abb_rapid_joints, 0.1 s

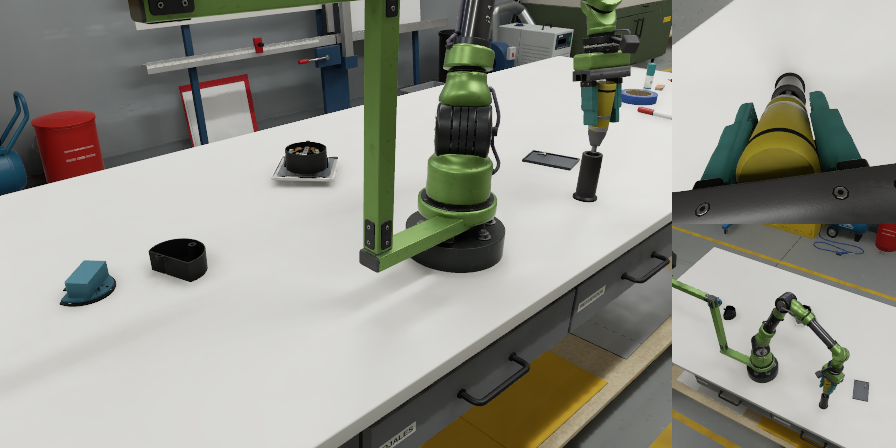R joints 51 20 -46 104 -21 77 -97, -45 -372 932, -23 8 -97, 36 93 0, 41. Camera -573 751 1269, 69 -58 -44, -65 -76 -2
MoveAbsJ [51.5,19.6,-45.6,104.2,-21.4,77.3,-96.7], vmax, fine, tool0;
g_MoveTo 41.4;

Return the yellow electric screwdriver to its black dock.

MoveAbsJ [51.9,20.8,-45.2,105.7,-19.5,74.2,-95.8], vmax, fine, tool0;
g_MoveTo 31.6;
